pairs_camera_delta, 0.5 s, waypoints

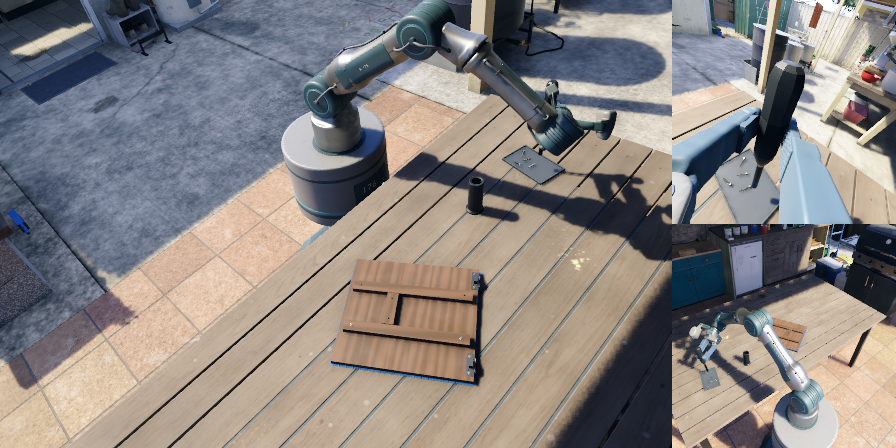R 571 -306 1294, 33 -43 84, 94 12 -31, 29. Base. Camera 1770, -15 -68 -72

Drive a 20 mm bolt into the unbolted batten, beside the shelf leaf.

position x=+15 y=-3 z=+35 rotation rx=-0.3 ry=-1.5 rz=-1.6 grip=-29 | base forward=+0 left=+0 turn_left=+0.0
